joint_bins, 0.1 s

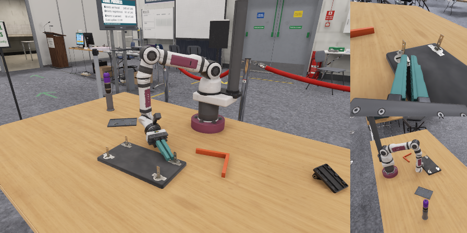R joints 30 69 111 58 89 -28, 375 56 788, 40 88 -26, 91 -41 3, 6. Camera 907 503 1232, -73 -57 -38, -62 79 0

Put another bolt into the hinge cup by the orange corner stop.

128 128 128 128 129 127 67
